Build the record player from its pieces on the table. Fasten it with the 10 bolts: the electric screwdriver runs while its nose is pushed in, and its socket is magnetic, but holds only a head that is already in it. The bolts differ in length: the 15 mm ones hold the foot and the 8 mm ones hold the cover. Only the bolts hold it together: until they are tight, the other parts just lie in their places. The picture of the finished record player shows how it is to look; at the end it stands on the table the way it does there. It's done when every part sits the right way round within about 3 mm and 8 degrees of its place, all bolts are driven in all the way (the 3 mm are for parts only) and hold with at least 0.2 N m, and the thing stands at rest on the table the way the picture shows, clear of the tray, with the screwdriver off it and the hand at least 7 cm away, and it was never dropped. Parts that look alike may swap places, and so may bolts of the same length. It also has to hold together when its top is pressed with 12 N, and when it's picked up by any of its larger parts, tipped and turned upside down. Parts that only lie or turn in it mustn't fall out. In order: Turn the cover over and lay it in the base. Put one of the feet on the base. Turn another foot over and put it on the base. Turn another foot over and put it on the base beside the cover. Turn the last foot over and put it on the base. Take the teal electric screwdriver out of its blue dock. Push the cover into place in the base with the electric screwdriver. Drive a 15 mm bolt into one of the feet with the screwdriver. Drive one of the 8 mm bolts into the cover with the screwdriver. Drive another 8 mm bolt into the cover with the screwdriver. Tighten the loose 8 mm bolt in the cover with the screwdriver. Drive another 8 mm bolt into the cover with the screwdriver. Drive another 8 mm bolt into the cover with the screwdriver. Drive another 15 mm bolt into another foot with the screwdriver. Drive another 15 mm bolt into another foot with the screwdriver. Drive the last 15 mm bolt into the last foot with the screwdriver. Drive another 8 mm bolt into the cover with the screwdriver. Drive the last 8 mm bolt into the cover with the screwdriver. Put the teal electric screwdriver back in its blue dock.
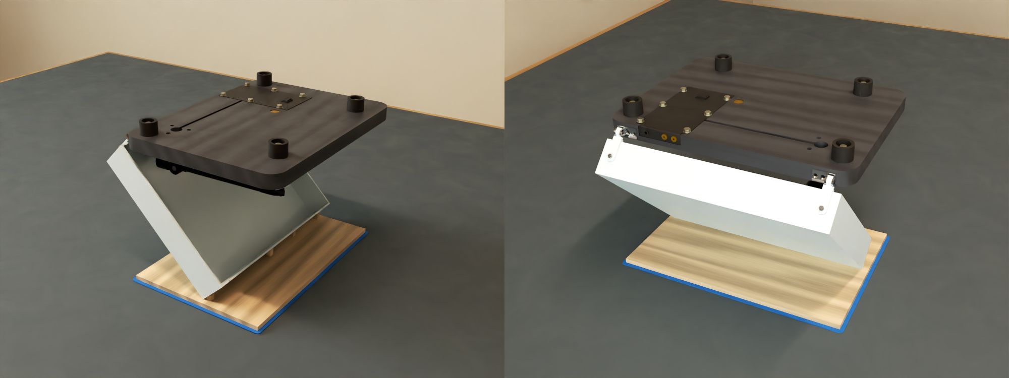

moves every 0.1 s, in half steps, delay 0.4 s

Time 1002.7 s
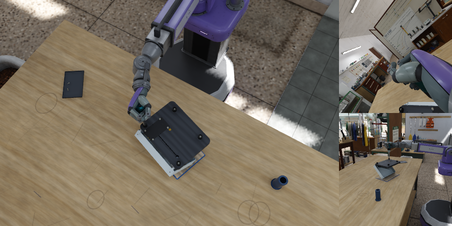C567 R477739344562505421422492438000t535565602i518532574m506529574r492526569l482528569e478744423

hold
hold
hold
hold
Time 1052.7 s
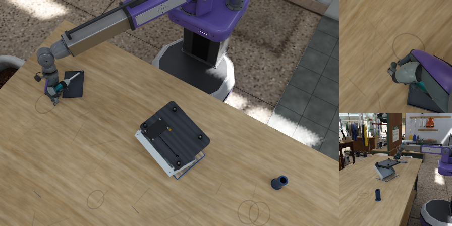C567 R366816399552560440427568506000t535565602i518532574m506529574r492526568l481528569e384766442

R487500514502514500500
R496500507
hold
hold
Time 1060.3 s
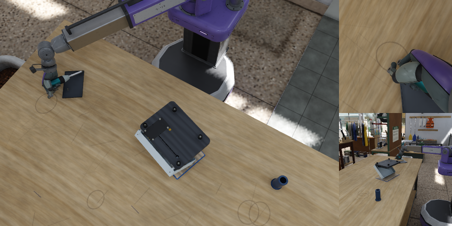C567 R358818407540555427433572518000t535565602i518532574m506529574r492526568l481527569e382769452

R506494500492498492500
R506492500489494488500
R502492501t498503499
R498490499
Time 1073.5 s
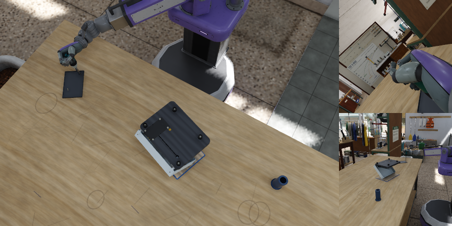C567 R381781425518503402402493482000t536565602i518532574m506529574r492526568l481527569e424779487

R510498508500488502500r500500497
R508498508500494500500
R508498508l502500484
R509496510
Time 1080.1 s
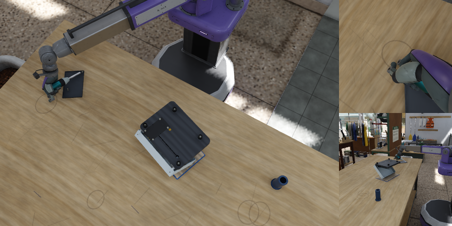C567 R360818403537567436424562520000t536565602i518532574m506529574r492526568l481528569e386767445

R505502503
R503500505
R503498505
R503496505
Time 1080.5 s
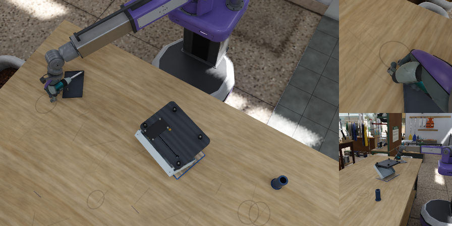C567 R361820404527577443418550528000t536565602i518532574m506529574r492526568l481528569e393766440

R505496503499498496500
R507494502493494489500
R509494502488492485500
R511492501485490481500
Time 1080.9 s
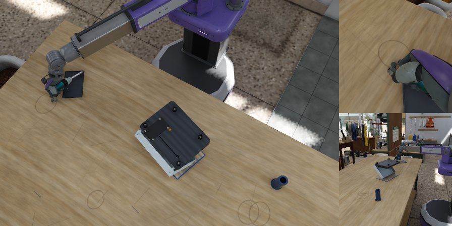C567 R362821404527578444418549529000t536565602i518532574m506529574r492526568l481528569e394767440

R512492499484490479500
R513490501486490479500
R513490501484490477500l501499483
R513488501483490475500
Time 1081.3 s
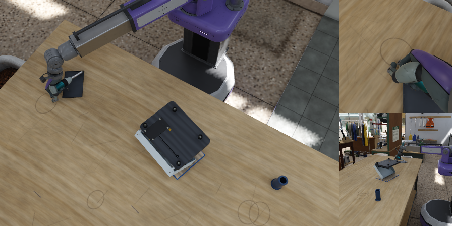C567 R363820403535573441420556522000t536565602i518532574m506529574r492526568l481528569e392767442

R509492502487494483500
R501498504500502500500
R493504506512510515500
R491506506519514524500
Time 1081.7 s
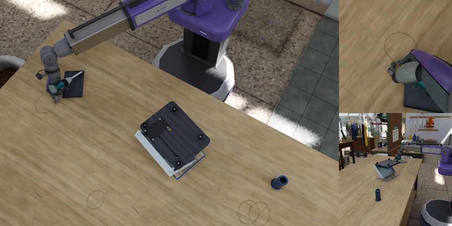C567 R366818403550560437428569510000t536565602i518532574m506529574r492526568l481528569e386768445

R493502504513512519500
R502496501500502502500
R508490498488494485500l502500483
R512488497483490475500
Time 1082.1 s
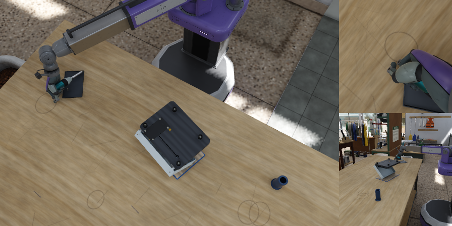C567 R365819403548562438428568511000t536565602i518532574m506529574r492526568l481527569e384768446

R510488499487492481500
R502496501500500500500
R495502505512510515500
R491506506519514524500
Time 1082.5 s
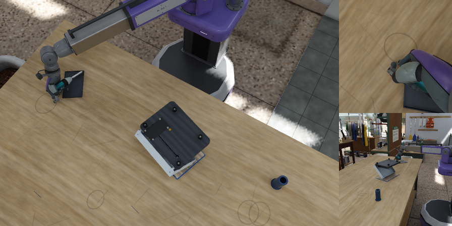C567 R366818403549560437428569510000t536565602i518532574m506529574r492526568l481528569e386768445

R491506506522514528500
R489506507522516528500
R493502506516512521500
R502496501500502502500
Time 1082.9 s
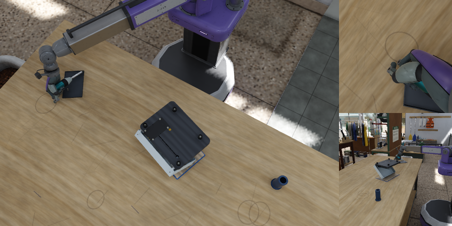C567 R365819403548561437428568511000t536565602i518532574m506529574r492526568l481528569e384768446

R510492498488494485500
R512488497483490475500
R514488497481488476500
R512486499481488474500r500500496
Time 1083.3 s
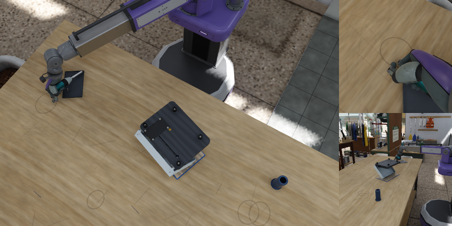C567 R363821404534574442420555523000t536565602i518532574m506529574r492526568l481528569e392767442

R509488502487492481500
R499494504500500500500
R493502504513510517500
R491504504519514524500
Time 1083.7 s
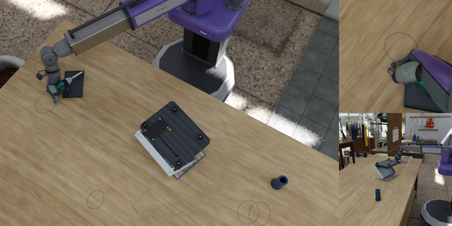C567 R366819402549560437428569510000t536565602i518532574m506529574r492526568l481528569e386768445

R493502504515510519500l501499483
R500496502502500501500
R506492500493494489500
R504492499493494489500r499501497
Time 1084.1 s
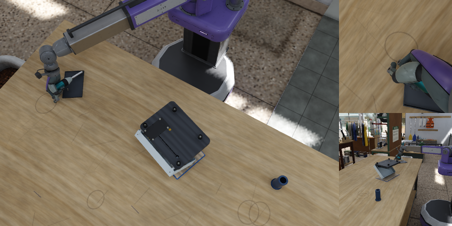C567 R365819403548561437428568511000t536565602i518532574m506529574r492526568l481528569e385768446

R500492498
R497490495
R496486491l502500483
R493484487r500500496
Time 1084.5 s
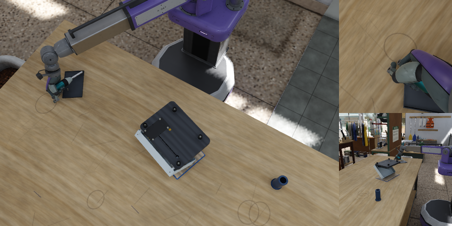C567 R365819403547562437427568512000t536565602i518532574m506529574r492526568l481527569e386768445

R491484488
R494486491l502500482
R497490495
hold
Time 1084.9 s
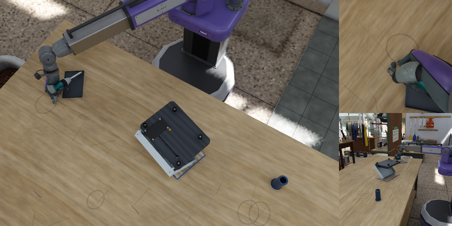C567 R365817401548561437428568511000t536565602i518532574m506529574r491526568l481527569e385767445

hold
R500496502
hold
hold
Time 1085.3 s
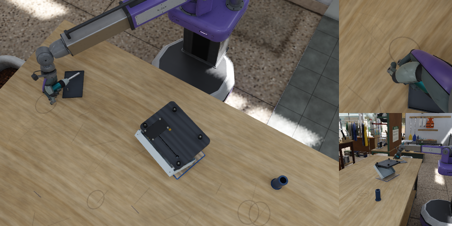C567 R363815399548561437428568511000t536565602i518532574m506529574r492526568l481528569e383765443

hold
hold
hold
Rr500499497
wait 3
Rl501499483
hold
Rr500500496
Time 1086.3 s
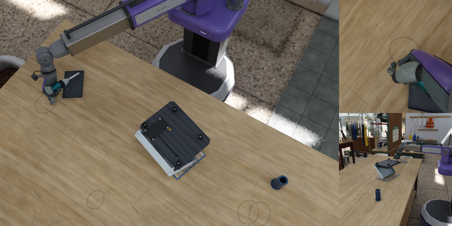C567 R363815399548561437428568511000t536565602i518532574m506529574r492526568l481528569e383765443

hold
hold
Rl502500482
hold
Rr500501497
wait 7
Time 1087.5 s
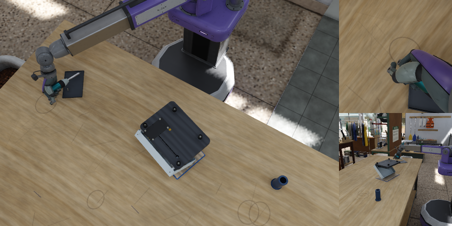C567 R363815399548561437428568511000t536565602i518532574m506529574r492526568l481528569e383765443

hold
Rr499500496
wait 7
R502492501
R504486499500500500500r500500496
R513478493498498500500
R521470486497496503500
R535462476493492506500
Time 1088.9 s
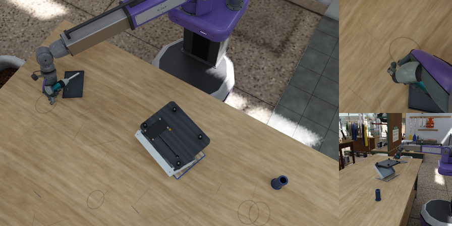C567 R363815399548561437428568511000t536565602i518532574m506529574r491526568l481527569e383765443

R549454467489490507500
R563446457485490508500
R572442451482488509500r500500497
R579444445480488509500
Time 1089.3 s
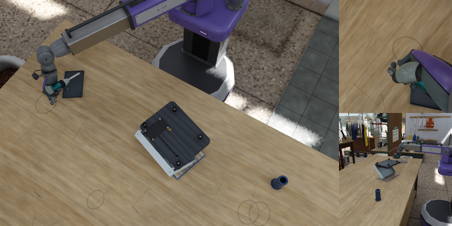C567 R366811397549560436427568508000t536565602i518532574m506529574r492526568l481527569e385763442

R581448444480488509500
R584448448480488509500
R586446449478488510500
R585444451478488510500
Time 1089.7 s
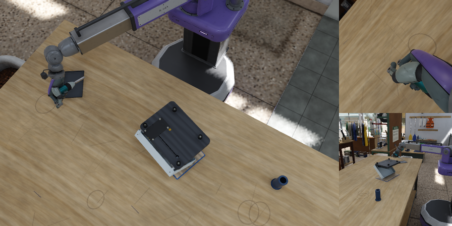C567 R379801387550555434423563494000t536565602i518532574m506529574r492526568l481527569e396757439

R584442449478488510500
R583442454478490510500
R586444455478490510500
R588444455478490510500
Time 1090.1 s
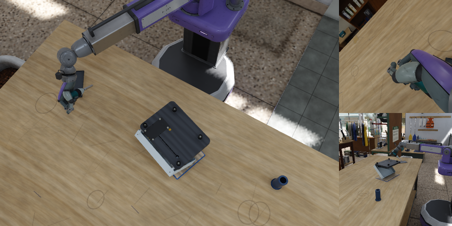C567 R395791376552549430419555479000t536565602i518532574m506529574r492526568l481527569e411754435

R586442455478490512500
R584438456478488512500
R582434458478488512500
R580434459478488512500
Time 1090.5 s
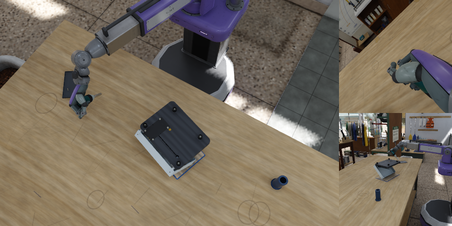C567 R412780366554542427418545465000t536565602i518532574m506529574r492526568l481527569e426750432

R580436459479488514500
R582434458479488514500
R582434458479488514500
R581434461478488512500
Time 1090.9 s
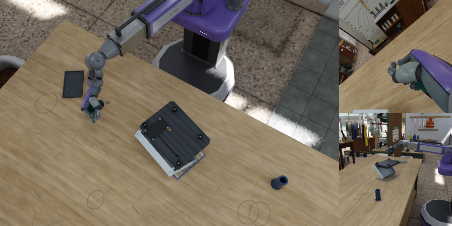C567 R429767356556535425418531453000t536565602i518532574m506529574r492526568l481527569e439746428

R581432463480486509500
R585436468479488507500
R588440471479490505500
R593442476478492504500
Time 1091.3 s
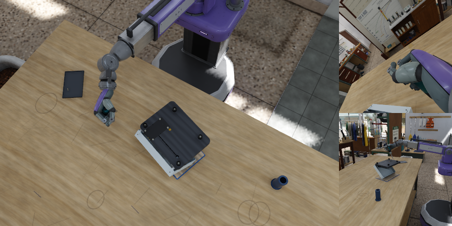C567 R446755347560529425420516442000t536565602i518532574m506529574r492526568l481527569e451742423

R594446480479492499500
R595456484481492497500
R592466487484494494500
R585478493486496493500
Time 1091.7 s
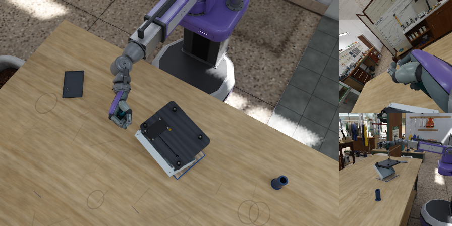C567 R463742340564522426424503435000t536565602i518532574m506529574r492526568l481527569e463738418

R574490500488496493500
R558502502490498494500
R540506502495498495500
R524510504497498497500
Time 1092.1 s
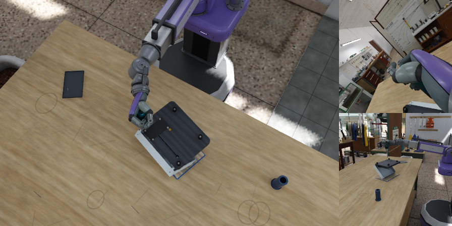C567 R482734336567511427427496432000t536565602i518532574m506529574r492526568l481527569e477737415

R509512504
R503510503
R500506502
Rr500499496
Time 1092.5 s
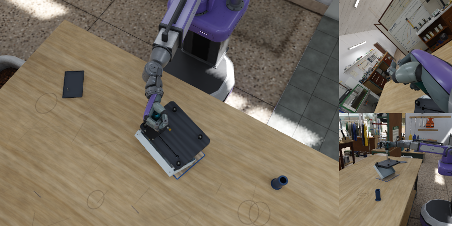C567 R493735336569504427428495431000t536565602i518532574m506529574r492526568l481527569e486740415

Rl502500483
hold
hold
Rr500500497
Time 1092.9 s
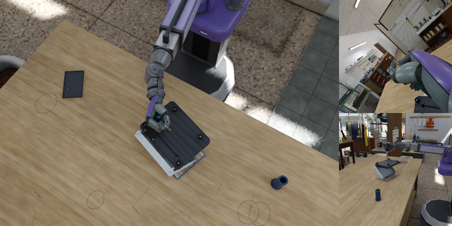C567 R494737336569503428428495431000t536565602i518532574m506529574r492526568l481527569e488743415

hold
hold
hold
Rr500501497
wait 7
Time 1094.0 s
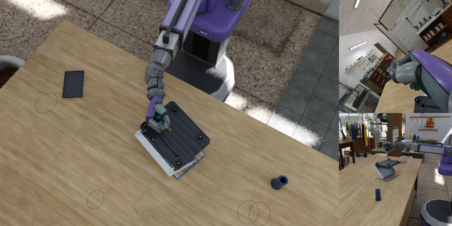C567 R494737336569503428428495431000t536565602i518532574m506529574r492526568l481527569e487743415

hold
hold
hold
Rr499500496
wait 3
R499498502
R497500503
R494500501
Rr500500497
R499498502
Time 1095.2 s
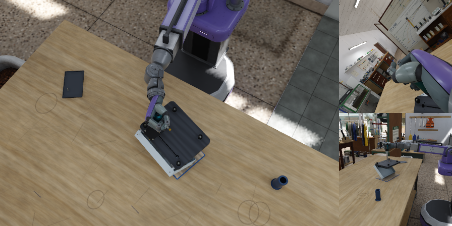C567 R494737336569503428428495431000t536565602i518532574m506529574r491526568l481527569e487743415

R499500504
R499502502
R499502502
R500502502
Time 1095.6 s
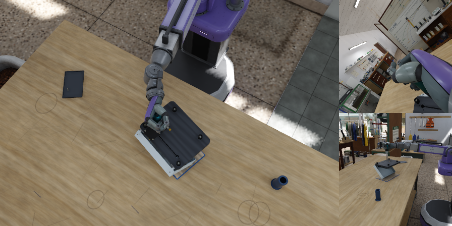C567 R493737335569503428428495431000t536565602i518532574m506529574r491526568l481527569e487743415

R501502504
R499502504r501500496
hold
hold
